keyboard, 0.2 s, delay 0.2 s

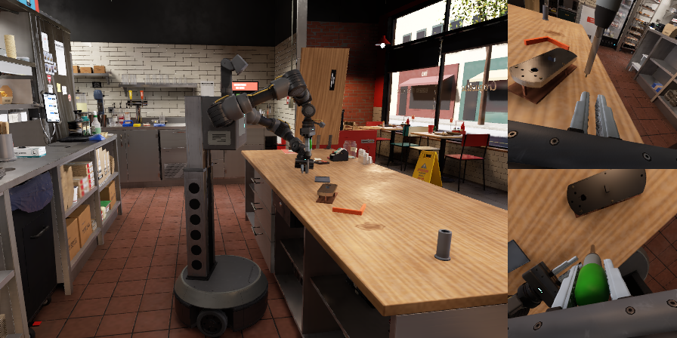R 301 265 1911, 3 100 -2, -44 0 -90, 35. L 292 405 1978, -12 28 -95, -99 -7 10, 11. Base. Camera 1272, 0 19 98, 100 0 0

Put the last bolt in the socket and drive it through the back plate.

R> d17 f1 s19 x35 L> r8 w21 i10 q6 j9
